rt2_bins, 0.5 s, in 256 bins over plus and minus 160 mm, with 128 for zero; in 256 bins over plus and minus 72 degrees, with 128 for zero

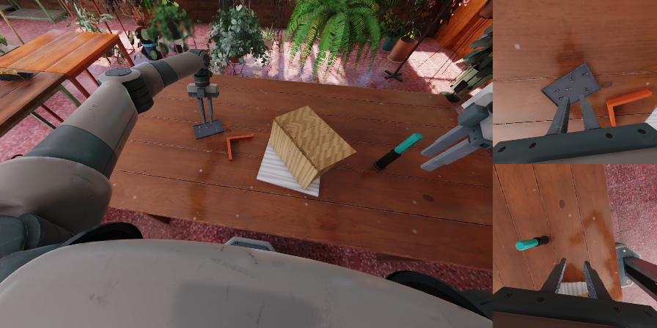R 453 -459 258, 0 0 -100, -93 36 0, 44. L 707 294 60, -33 -4 -94, 9 -100 1, 24. Base. Camera 124 9 642, 52 8 -85, 15 -99 0

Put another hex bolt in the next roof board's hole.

0 128 128 128 128 128 128 168 128 133 126 129 140 62 206 128 128 128
